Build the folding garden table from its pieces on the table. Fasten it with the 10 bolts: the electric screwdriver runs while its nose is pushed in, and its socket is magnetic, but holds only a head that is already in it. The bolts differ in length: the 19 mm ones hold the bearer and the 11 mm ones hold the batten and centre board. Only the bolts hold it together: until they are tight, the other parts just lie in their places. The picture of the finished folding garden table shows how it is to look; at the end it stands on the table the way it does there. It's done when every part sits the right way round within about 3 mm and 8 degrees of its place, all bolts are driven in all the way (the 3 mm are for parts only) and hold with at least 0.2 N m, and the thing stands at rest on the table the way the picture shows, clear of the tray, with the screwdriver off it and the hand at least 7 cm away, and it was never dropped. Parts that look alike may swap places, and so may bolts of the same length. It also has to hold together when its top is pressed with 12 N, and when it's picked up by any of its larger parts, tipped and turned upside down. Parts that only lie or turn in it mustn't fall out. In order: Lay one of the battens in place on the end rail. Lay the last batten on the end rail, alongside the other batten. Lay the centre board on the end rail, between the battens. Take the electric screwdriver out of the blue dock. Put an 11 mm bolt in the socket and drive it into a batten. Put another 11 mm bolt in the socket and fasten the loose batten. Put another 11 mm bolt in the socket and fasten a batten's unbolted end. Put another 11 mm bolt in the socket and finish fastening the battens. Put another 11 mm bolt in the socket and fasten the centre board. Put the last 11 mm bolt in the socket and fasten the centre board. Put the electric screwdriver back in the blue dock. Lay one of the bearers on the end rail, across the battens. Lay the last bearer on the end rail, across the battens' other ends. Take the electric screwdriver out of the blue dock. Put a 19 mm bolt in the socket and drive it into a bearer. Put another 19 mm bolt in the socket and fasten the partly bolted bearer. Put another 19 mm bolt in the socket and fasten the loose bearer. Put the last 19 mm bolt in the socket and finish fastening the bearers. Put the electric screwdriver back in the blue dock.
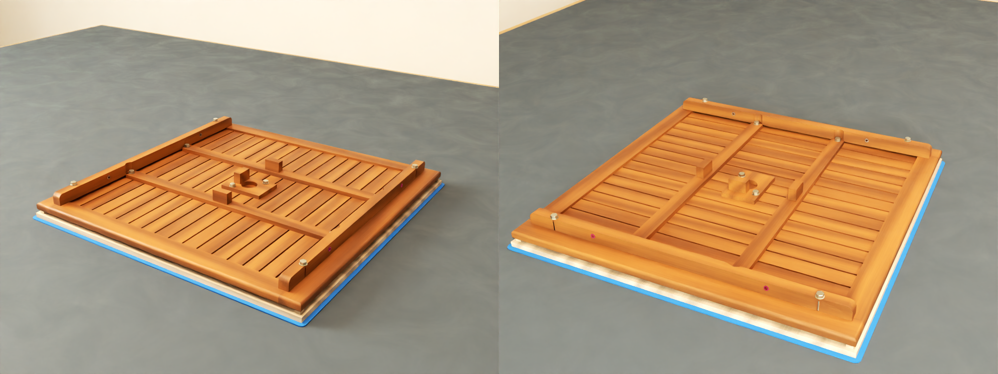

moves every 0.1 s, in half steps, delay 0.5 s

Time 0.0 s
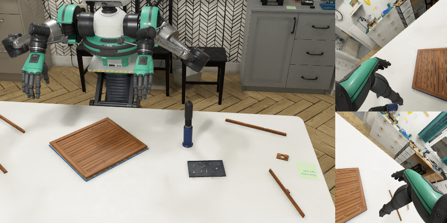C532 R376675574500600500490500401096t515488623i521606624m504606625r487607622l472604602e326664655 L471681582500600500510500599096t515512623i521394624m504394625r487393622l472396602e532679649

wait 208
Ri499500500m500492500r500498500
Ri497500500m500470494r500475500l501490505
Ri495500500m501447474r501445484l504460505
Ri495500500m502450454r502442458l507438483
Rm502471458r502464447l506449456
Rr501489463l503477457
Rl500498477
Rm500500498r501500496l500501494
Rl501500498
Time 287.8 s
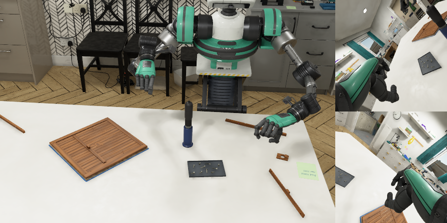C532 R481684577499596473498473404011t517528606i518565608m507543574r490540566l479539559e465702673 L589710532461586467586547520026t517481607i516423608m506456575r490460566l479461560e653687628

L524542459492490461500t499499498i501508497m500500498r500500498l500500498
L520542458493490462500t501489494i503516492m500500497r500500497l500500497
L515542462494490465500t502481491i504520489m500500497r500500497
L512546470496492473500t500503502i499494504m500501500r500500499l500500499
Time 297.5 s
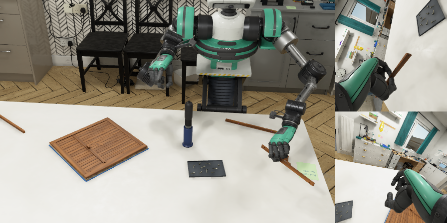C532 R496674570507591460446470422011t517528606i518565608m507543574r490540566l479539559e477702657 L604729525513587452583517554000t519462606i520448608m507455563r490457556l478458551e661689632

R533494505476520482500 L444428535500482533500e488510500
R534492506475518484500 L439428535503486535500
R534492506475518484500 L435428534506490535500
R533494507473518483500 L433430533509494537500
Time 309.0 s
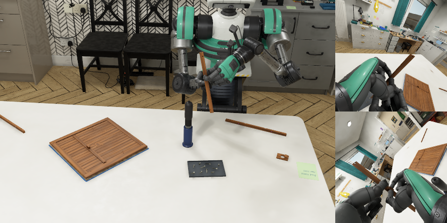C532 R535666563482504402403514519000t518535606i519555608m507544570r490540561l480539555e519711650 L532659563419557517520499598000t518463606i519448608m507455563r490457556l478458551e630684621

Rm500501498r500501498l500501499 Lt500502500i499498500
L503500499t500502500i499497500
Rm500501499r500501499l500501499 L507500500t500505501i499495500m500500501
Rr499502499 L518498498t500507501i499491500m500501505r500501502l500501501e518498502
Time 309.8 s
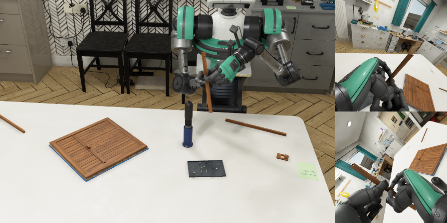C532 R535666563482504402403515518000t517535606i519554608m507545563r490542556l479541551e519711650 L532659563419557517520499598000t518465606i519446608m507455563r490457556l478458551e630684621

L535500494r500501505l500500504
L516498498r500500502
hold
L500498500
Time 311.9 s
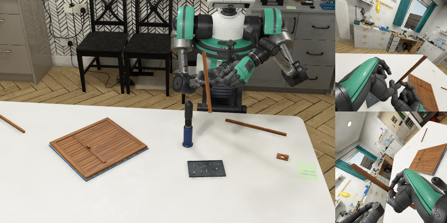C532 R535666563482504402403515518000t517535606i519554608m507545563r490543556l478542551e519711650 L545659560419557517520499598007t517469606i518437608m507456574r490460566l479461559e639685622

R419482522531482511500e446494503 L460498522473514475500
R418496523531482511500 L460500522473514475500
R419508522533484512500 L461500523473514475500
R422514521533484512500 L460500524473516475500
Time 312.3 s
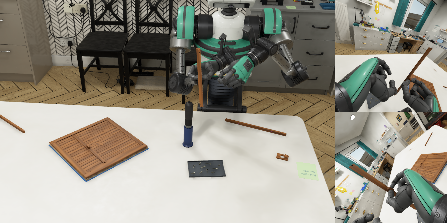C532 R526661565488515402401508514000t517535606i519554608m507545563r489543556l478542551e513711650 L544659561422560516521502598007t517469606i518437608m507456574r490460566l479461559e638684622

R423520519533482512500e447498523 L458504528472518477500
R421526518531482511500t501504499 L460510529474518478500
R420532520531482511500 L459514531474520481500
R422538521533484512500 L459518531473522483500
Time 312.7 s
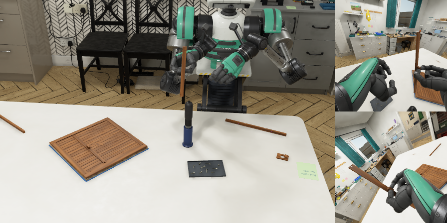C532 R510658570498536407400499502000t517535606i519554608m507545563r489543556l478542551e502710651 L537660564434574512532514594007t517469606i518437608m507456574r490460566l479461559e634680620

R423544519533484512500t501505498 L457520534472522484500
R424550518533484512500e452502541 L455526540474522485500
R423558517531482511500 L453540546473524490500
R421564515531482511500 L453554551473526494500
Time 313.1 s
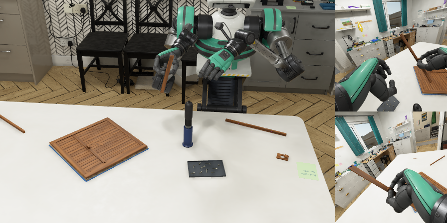C532 R495663574505556417401492488000t517535606i519554608m507545563r489543556l478542551e492710655 L529661569448585504546525586007t517469606i518437608m507456574r490460566l479461559e630675618

R423568517531482511500 L455564552475524498500
R427572517531484511500 L456572550479520503500e503544514
R429574518531484511500 L455582547480514509500
R429574518531484511500 L456590543482508510500
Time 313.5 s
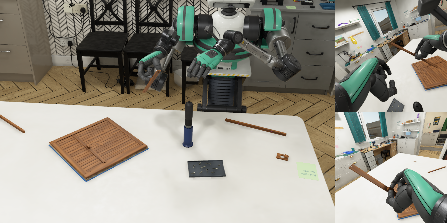C532 R481671578509572431404489476000t517535606i519554608m507545563r489543556l478542551e483711662 L522665574457590495559532574007t517469606i518437608m507456574r490460566l479461559e626675618

R430576516528484511500 L455594540484504511500
R433582516527486510500 L456594536484500511500
R437588516525486509500e479496544 L454594530484496511500
R443592515523488508500 L451594523485492509500
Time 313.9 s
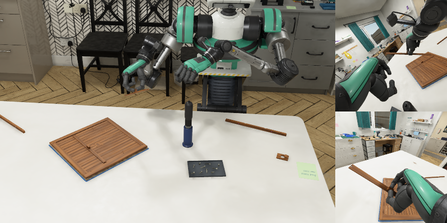C532 R464687582510587452409489460000t517535606i519554608m507545563r489543556l478542551e476712672 L512678585458590485572543554007t517469606i518437608m507456574r490460566l479461559e625682620

R445594515521488509500 L448596518483490508500
R449596512521488509500 L445596515482486505500e449560564
R452594512521490509500 L446592510482484505500e446540551
R455592511519490508500 L450582508483486504500e449520534
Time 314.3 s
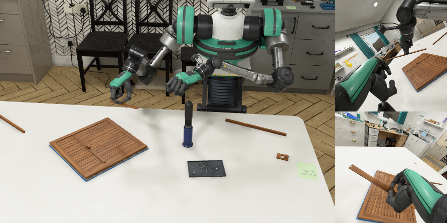C532 R449703586508596472415492448000t517535606i519554608m507545563r489543556l478542551e471711680 L502696593452584476571554546007t517469606i518437608m507456574r490460566l479461559e624695626

R463586509515492507500 L463564505486488503500e461506520
R474576507511494505500 L477540502492492502500
R486562503 L492516502e488498504
R494548501
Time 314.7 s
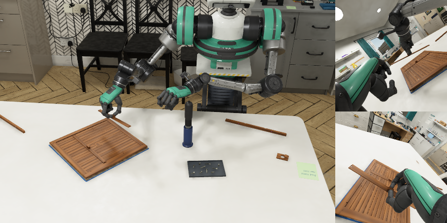C532 R438722590504599488421496439000t518535606i519554608m507545563r489543556l478542551e468711687 L492715596449578464565562544007t517469606i518437608m507456574r490460566l479461559e615709638

R499532502 L501498498
R501520503
hold
hold
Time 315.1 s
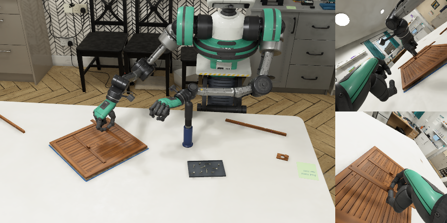C532 R430740592501600500424500434000t518535606i519554608m507545563r489543556l478542551e468711689 L484728597451573453560567543007t517469606i518437608m507456574r490460566l479461559e607711643

hold
R500500500500498500500
R500500500
hold
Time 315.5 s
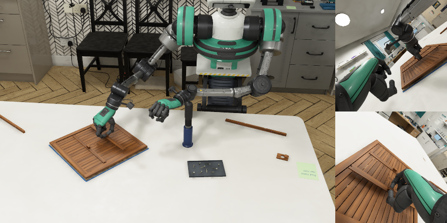C532 R429747592500600501425501434000t518535606i519554608m507545563r489543556l478542551e469712690 L484729597451573452560568543007t517469606i518437608m507456574r490460566l479461559e607711643

hold
hold
hold
hold
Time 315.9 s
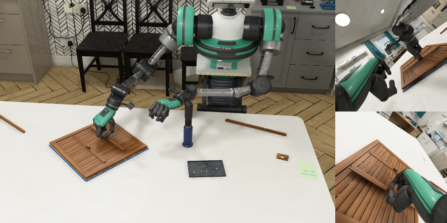C532 R429748592500600501425501434000t518535606i519554608m507545563r489543556l478542551e469712690 L484729597451573452560568543007t517469606i518437608m507456574r490460566l479461559e607711643

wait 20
R501500498501500503500
R501500498501502503500
R501502498500502504500
R500502500498504506500
R502504501498504506500
R502506501498502506500
R503506499
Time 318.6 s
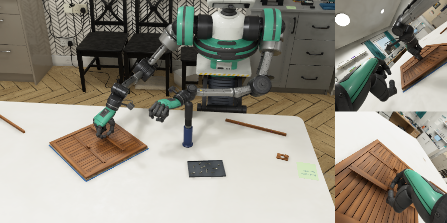C532 R429748592499600501425500434000t518535606i519554608m507545563r489543556l478542551e469712690 L484729597451573452560568543007t517469606i518437608m507456574r490460566l479461559e607711643

R502504501
R500502500500502500500
hold
hold
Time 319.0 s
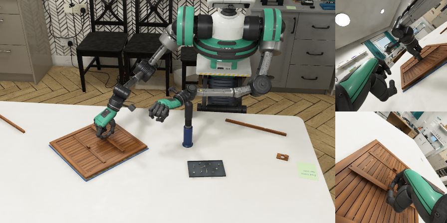C532 R429748592496600500424497436000t518535606i519554608m507545563r489543556l478542551e470713690 L484729597451573452560568543007t517469606i518437608m507456574r490460566l479461559e607711643

R503500499
R502500501
hold
R499500502
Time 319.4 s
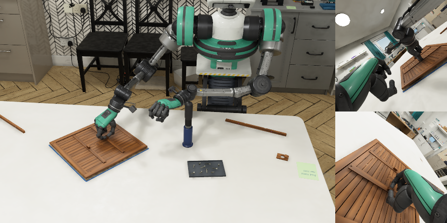C532 R429749592494600500423496436000t518535606i519554608m507545563r489543556l478542551e470713691 L484729597451573452560568543007t517469606i518437608m507456574r490460566l479461559e607711643

hold
R497500501
R498500499
R499500497
hold
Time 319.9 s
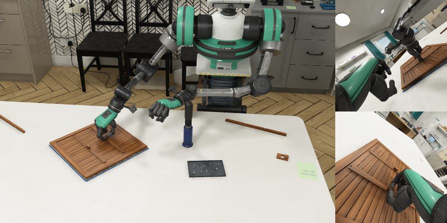C532 R429750592494600500423496436000t518535606i519554608m507545563r489543556l478542551e470713691 L484729597451573452560568543007t517469606i518437608m507456574r490460566l479461559e607711643

R503500499
R504500500
R503500502
R501500503
R499502502
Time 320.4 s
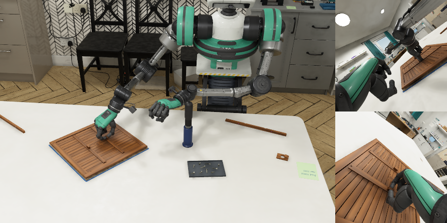C532 R429750592494600500423496436000t518535606i519554608m507545563r489543556l478542551e470713690 L484729597451573452560568543007t517469606i518437608m507456574r490460566l479461559e607711643

hold
hold
hold
R500500500
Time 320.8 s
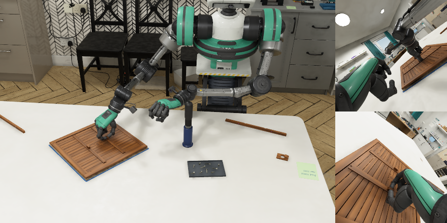C532 R430750592494600500423496436000t518535606i519554608m507545563r489543556l478542551e470714691 L484729597451573452560568543007t517469606i518437608m507456574r490460566l479461559e607711643

hold
hold
hold
hold
hold
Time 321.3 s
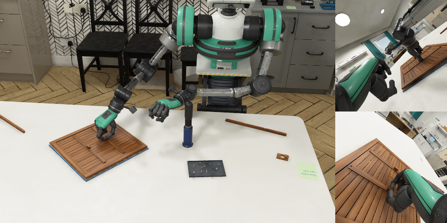C532 R430750592494600500423496436000t518535606i519554608m507545563r489543556l478542551e470714691 L484729597451573452560568543007t517469606i518437608m507456574r490460566l479461559e607711643

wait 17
Rt501504498i501495497
Rt501502500i501498499
R500498500t500499500i500501500
hold
R500496500t500498500i500502500
R500494500t500494501i499508500m500499504r500498504l500499503
R500492500t500493500i499510500m500499506r500499504
R500486500t500496500m500500506r500499505l500498506
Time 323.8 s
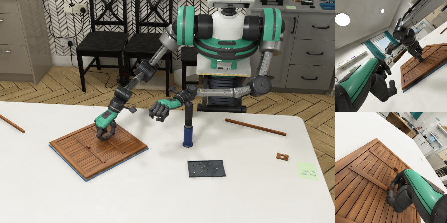C532 R429750592494600500423496436000t518535606i519554608m507545563r489543556l478542551e470714691 L484729597451573452560568543007t517469606i518437608m507456574r490460566l479461559e607711643

R502476501i499504500m499500506r500499505l500498505
R502464501m499500505r501499505l500499505
R502456501m500499504r501499504
R500460500m500500502
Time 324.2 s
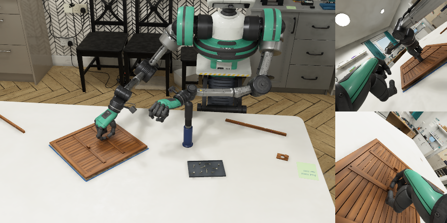C532 R429750592494600500423496436003t518532606i519557608m507545563r489543556l479541551e470713691 L484729597451573452560568543007t517469606i518437608m507456574r490460566l479461559e607711643

R498470499
R498484499m500500501
Rr500500501
hold
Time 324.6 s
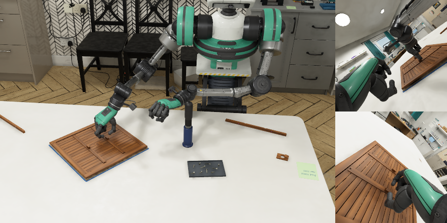C532 R430746592494600500423496436011t518528606i518565608m506544571r489541562l479539557e470713690 L484729597451573452560568543007t517469606i518437608m507456574r490460566l479461559e607711643

hold
hold
hold
hold
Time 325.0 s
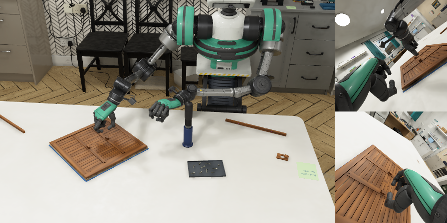C532 R429739592494600500423496436011t518528606i517566608m506544574r490541565l479539559e468712689 L484729597451573452560568543007t517469606i518437608m507456574r490460566l479461559e607711643

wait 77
R502496501500498500500 L502498501t500502500i499498500
R508486498499496502500 L509496504499494497500e506498494
R518472498497492501500 L523492508500488496500e512496489
R535450494496484502500 L542484516503478492500e519490481
R547430490494478501500 L558478521506472487500e522480474
R556418486493474503500 L568476527508468484500e519472467
R559414483492474502500 L572478528510468480500e517478473
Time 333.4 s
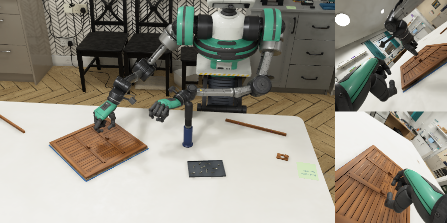C532 R430739592494600500424496435011t518528606i517566608m506543574r490541566l479539559e468711689 L484729597452573452560568543009t517470606i518436608m507456574r490460566l479461559e607711643

R560414481492472502500 L577474524514474478500
R562416481492470502500 L581468519519482474500
R567416481492468502500 L586466515522488469500e527488484
R571416482492466502500 L585470512523494468500
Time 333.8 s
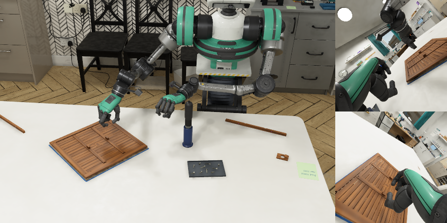C532 R436730591493600497430493429011t518528606i517566608m506543574r490541566l479539559e467711690 L491726600462576448557564552010t517471606i517435608m507456574r490460566l479461559e610709640

R574422481492464502500 L582474506523502468500
R578430479490464501500 L579478499524508470500
R578438479490464501500 L579478492524514470500e546476477
R576442482489464502500 L579480489522518469500
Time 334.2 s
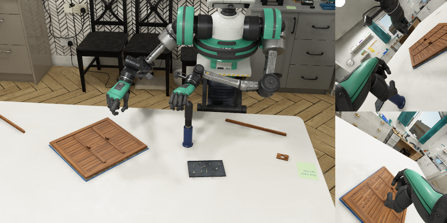C532 R447713587493599490445488417011t518528606i517566608m506543574r490541566l479539559e465708687 L508722605482585450555551567010t517471606i517435608m507456574r490460566l479461559e615706636

R573450483491464503500 L578484486521522471500
R569454482492466502500 L576486485521524475500
R553466484493474500500 L580494480521528478500
R534478488494484501500 L580500476519530481500
